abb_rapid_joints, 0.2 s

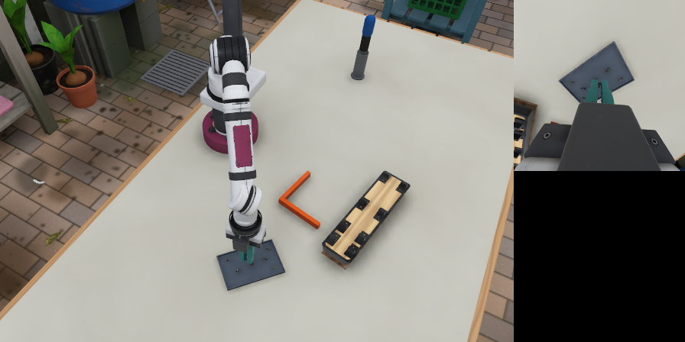R joints 54 47 89 -13 51 13, 272 -367 807, 0 0 -100, -99 -16 0, 6. Camera 539 -804 1764, -31 55 -78, 87 49 1
MoveAbsJ [53.6,47.4,88.8,-13.1,51.1,13.2], vmax, fine, tool0;
g_MoveTo 6.1;

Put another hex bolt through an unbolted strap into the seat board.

MoveAbsJ [54.0,46.9,89.7,-13.0,50.6,-10.6], vmax, fine, tool0;
g_MoveTo 3.8;
